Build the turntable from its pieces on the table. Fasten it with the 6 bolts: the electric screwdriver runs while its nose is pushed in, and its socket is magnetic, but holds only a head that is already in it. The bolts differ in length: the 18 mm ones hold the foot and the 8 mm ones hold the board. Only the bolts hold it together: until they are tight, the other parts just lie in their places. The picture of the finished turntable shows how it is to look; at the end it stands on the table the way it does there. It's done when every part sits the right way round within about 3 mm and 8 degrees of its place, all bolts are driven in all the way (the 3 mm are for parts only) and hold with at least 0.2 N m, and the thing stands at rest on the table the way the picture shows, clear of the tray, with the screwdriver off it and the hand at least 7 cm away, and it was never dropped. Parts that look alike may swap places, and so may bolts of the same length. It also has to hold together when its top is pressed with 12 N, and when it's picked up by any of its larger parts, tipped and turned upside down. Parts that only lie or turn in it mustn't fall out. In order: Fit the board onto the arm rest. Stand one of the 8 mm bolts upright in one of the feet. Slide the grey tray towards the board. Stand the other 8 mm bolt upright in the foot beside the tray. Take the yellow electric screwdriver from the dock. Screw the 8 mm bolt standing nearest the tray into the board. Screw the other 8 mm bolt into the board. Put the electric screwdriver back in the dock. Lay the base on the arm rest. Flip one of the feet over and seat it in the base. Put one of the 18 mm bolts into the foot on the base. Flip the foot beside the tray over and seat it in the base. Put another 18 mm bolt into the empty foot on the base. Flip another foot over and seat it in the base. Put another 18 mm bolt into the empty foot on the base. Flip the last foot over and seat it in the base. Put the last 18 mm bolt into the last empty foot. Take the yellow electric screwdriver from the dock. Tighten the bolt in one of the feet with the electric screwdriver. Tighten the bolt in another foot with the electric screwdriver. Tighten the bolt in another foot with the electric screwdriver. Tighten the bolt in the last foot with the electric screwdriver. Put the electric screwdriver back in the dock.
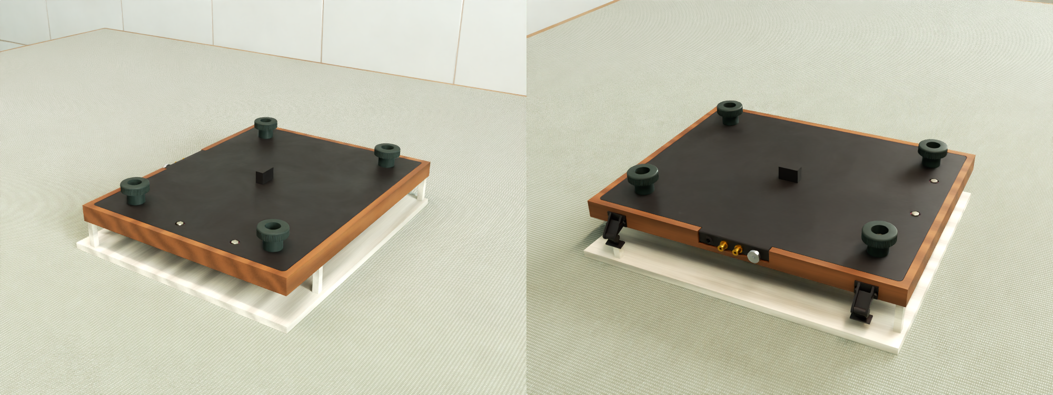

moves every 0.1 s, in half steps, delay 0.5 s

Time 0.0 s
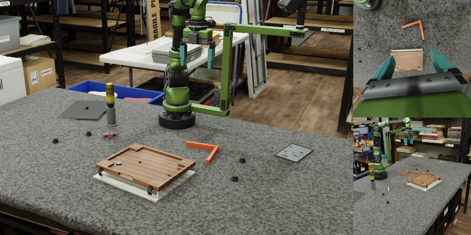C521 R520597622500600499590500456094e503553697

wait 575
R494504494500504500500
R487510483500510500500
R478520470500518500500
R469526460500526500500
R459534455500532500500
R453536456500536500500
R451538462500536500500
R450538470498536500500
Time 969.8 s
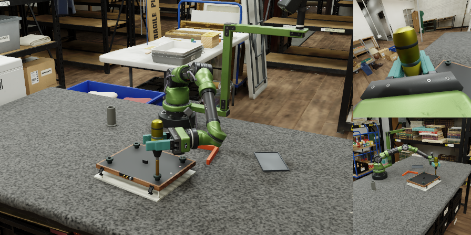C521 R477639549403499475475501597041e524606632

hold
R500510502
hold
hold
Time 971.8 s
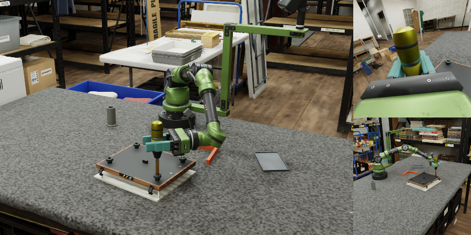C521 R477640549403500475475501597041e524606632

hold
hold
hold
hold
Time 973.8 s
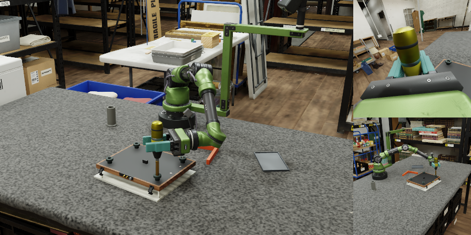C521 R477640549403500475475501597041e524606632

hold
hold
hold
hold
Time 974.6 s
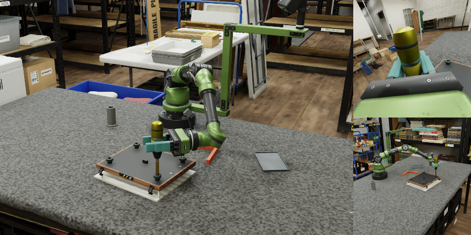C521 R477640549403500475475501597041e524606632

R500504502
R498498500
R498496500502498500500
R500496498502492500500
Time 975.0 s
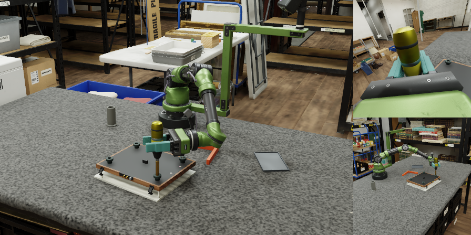C521 R477640549403500475475501597041e524606632

R500496498502492500500
R500494498502496500500
R500492498502498500500
R500490500
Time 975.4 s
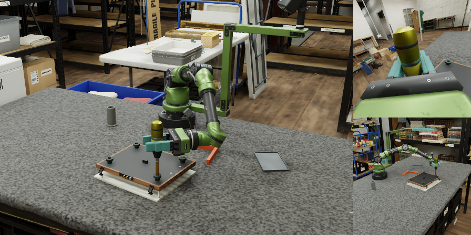C521 R477640548403500475475501597041e524605632

R500490500500498500500
hold
hold
hold
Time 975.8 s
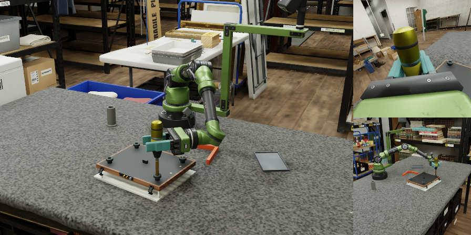C521 R477640548404500471471501596041e523603633

hold
hold
hold
hold
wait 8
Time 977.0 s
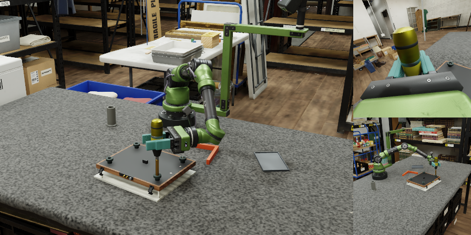C521 R477638548404500470470501596041e523602633

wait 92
R502492502
R504478504
R509470511
R515474519
R520486530500502500500
R523492540500504500500
R529494546
R530496550500504500500
R531498546e512476521
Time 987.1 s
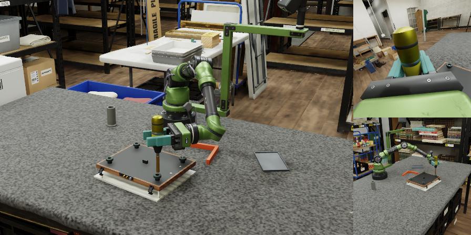C521 R479634550405500470470500595041e525598636

R525498540
R523498540500504500500
R532500551
R538500557500504500500e508476523
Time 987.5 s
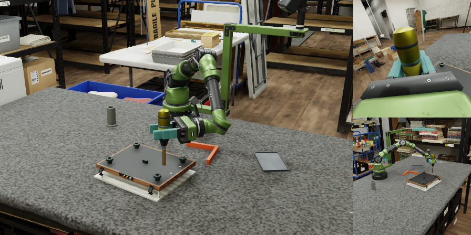C521 R484633558404500471471501596041e529591641

R536500553e495478516
R527504542500504500500e491486507
R516510527
R505514512
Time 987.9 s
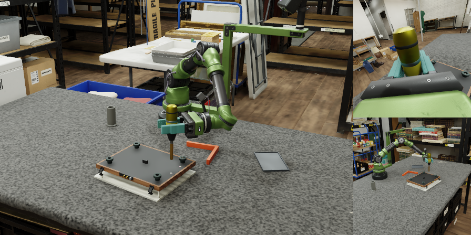C521 R490633568404500474474500596041e532587645

R502512504
R502508502
hold
R500502500
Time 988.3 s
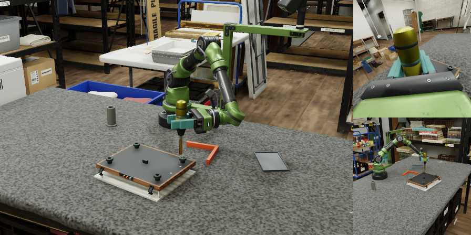C521 R497633578403500475475500597041e531583648

hold
hold
hold
hold
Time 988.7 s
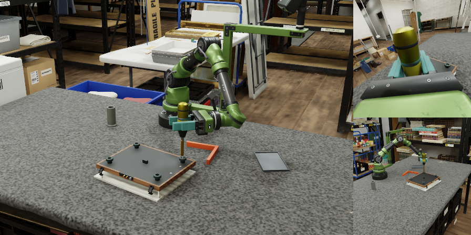C521 R497636579403500476476500597041e532584647

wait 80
R500500500
R502502500
R502504502
R500506502
hold
R500504500
hold
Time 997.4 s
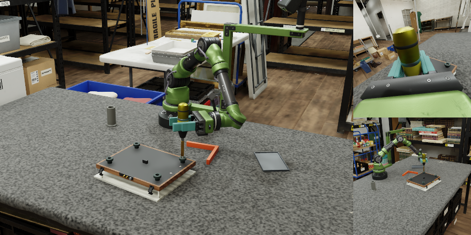C521 R497636579403500476476500597041e532585647

hold
R500504502
R500506502
R500508500
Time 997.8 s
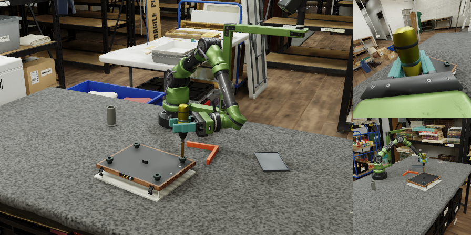C521 R497637579403500476476500597041e532585647

R500510500502500500500
R502510500
R500508500
hold
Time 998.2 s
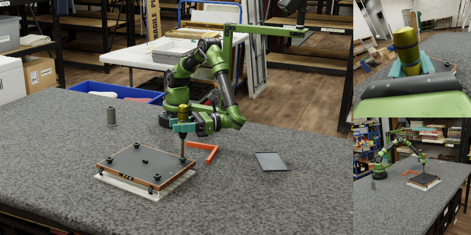C521 R497637579403500476476501597041e532585647

hold
hold
R500506502
hold
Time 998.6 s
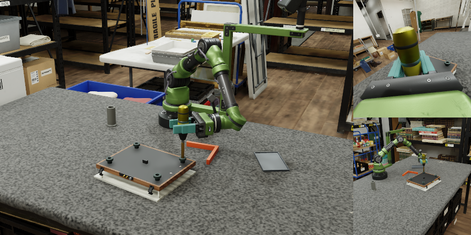C521 R498638579403500476476501597041e532586646

R500506502
R500506502
hold
R500506502
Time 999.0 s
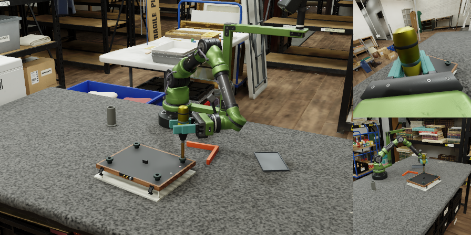C521 R498638579403500476476501597041e532586646

hold
hold
hold
hold
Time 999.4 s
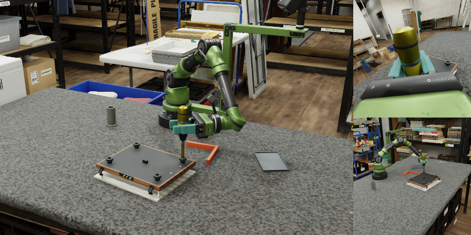C521 R498639579403500476476501597041e532586646

hold
hold
hold
hold
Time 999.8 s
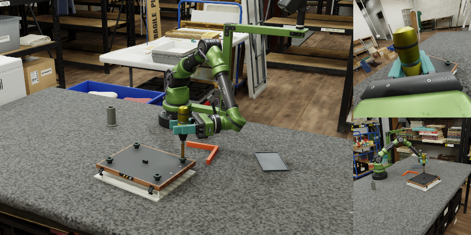C521 R498639579403500476476501597041e532586646

hold
hold
R500506502
hold
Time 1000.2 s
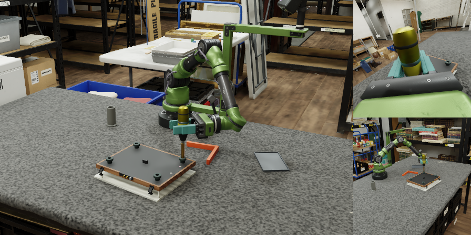C521 R498639579403500476476501597041e532586646

hold
R500506502
hold
hold
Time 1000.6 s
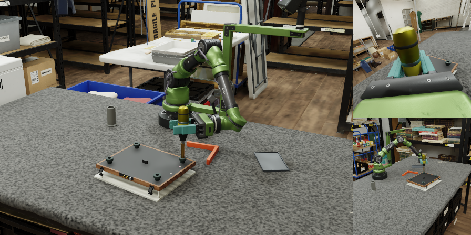C521 R498639579403500476476501597041e532586646

hold
hold
hold
R500506500
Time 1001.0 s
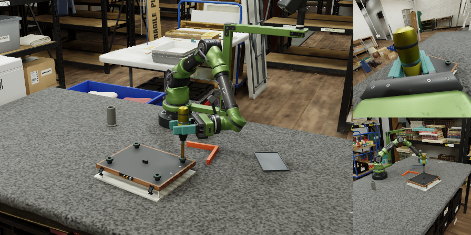C521 R498639579403500476476501597041e532586646

hold
hold
hold
R502506502
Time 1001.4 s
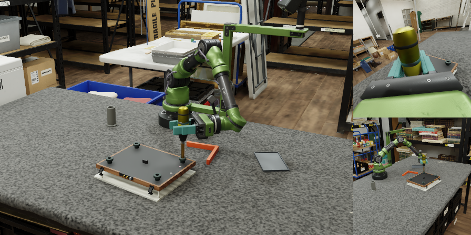C521 R498639579403500476476501597041e532586646

hold
hold
hold
R500506502
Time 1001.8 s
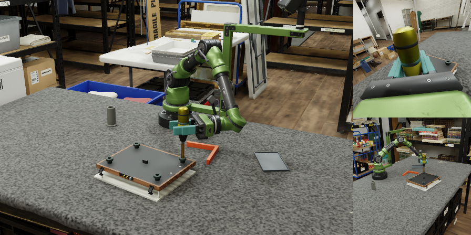C521 R498639579403500476476501597041e532586646

hold
hold
hold
hold
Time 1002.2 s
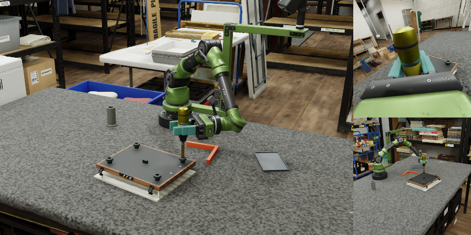C521 R498640579403500476476501597041e532587646

hold
hold
hold
hold
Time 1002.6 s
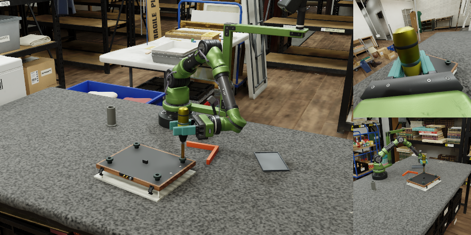C521 R498640579403500476476501597041e532586646

R500506502
hold
hold
hold
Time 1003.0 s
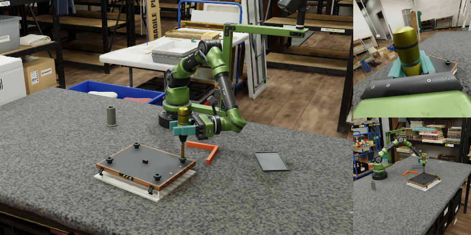C521 R498640579403500476476501597041e532587646

hold
hold
hold
R500506502
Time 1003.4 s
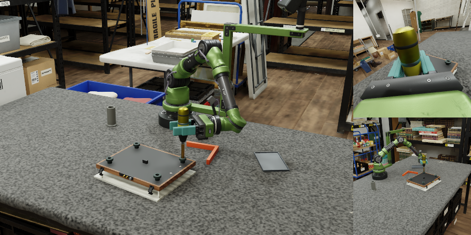C521 R498640579403500476476501597041e532587646

hold
hold
hold
hold
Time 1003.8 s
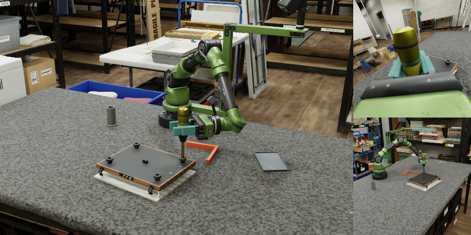C521 R498640579403500476476501597041e532587646

hold
R502506502
hold
hold
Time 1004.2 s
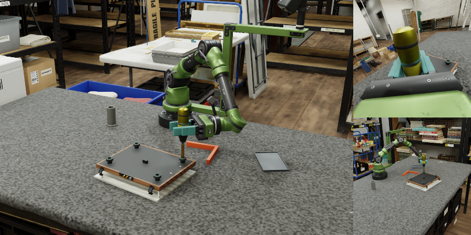C521 R498640579403500476476501597041e532587646

R500506504
hold
hold
hold
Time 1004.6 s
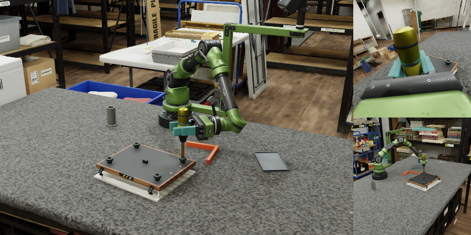C521 R498640579403500475475501597041e532587646

hold
hold
hold
hold
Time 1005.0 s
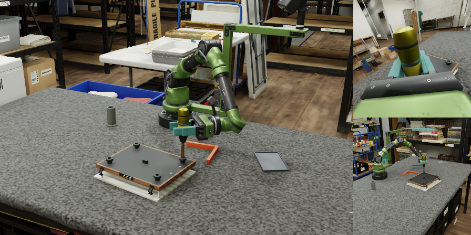C521 R498640579403500475475501597041e532587646

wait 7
R500500500
R500496498
R500496498502496500500
R502498498500492500500
R502496498500492500500
R500492498
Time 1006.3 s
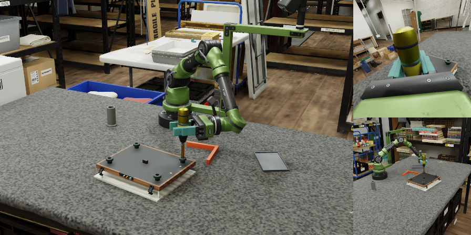C521 R498640579403500476476501597041e532587646

R500490498502498498500
R500492498
R500496500500498500500
hold
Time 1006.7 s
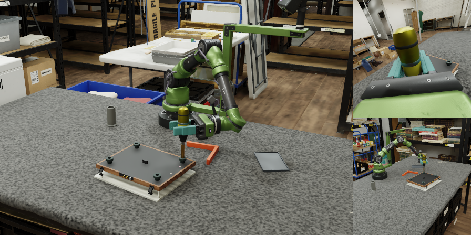C521 R498640579404500472472500596041e532585646

hold
hold
hold
hold
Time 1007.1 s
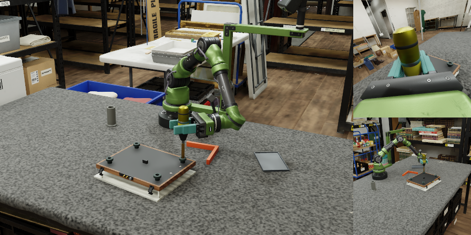C521 R498638578404500471471500596041e531584647

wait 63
R498494500
R498478504500502500500
R493464512500504500500
R482458531500510500500
R464456553500518500500
R450460574500524500500
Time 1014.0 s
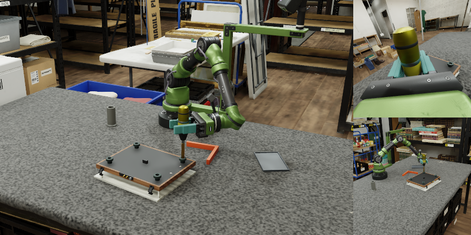C521 R498638578405500470470500595041e531584647

R439470586500528500500e470460530
R433478587500530500500
R428484583500530500500
R424490578500528500500
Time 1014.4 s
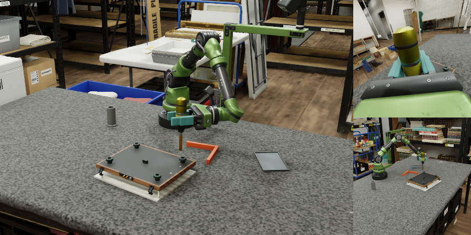C521 R494630585403500477477500597041e529578652

R422496576500526500500
R420498576500526500500
R418498576500526500500
R418498572500526500500
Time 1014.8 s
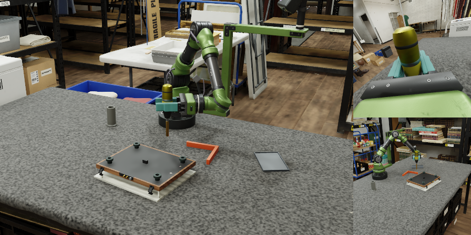C521 R480625603400500497497500600041e523570658

R422500570500526500500
R424502576500526500500e459490509
R426502583500526500500
R433500587500528500500
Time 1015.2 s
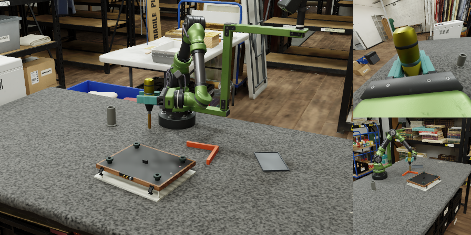C521 R462624619401500517517500599041e516566661

R443498590500530498500
R453496589500530498500
R462496583500526500500
R473498568500522500500
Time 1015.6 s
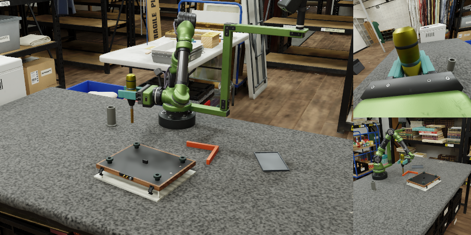C521 R446624636406500535535500594041e508563663

R482500555500518500500
R489500541500514500500
R491498537500512500500
R490498549498516500500
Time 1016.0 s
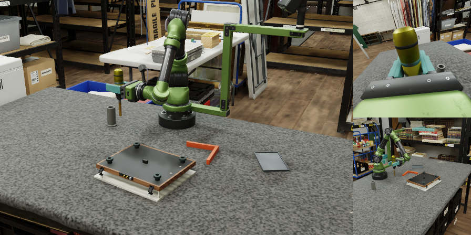C521 R435624655416500554554500584041e502562666

R487500567498524500500
R483500587500530500500
R481498597500534500500
R480498601500536500500
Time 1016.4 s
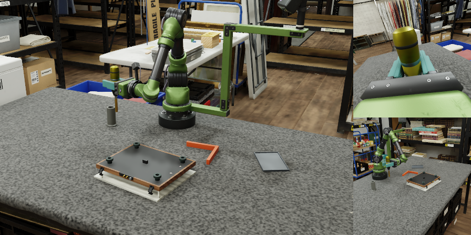C521 R432624665423500564564499577041e500561668

R481500597500534500500
R484506583500530500500
R487514565500524500500
R493528540500514500500
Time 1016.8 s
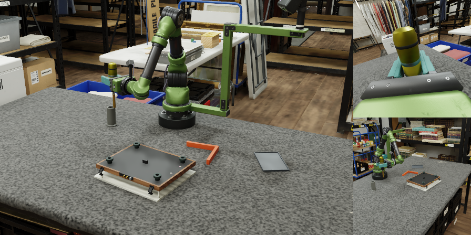C521 R428624683438500578578500562041e495560670

R497542516
R500548502
R500552500
R502558500498502500500e465534465
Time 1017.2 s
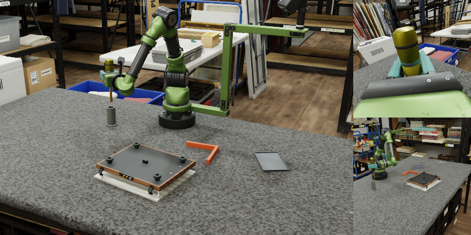C521 R425626701457500590590500543041e489561669

R502562500
R500560500
R500552500
R498536498
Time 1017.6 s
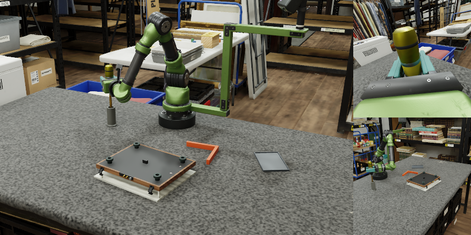C521 R424636703459500591591500541041e483567661

R498522498
R500512500
R500508500
R500504500
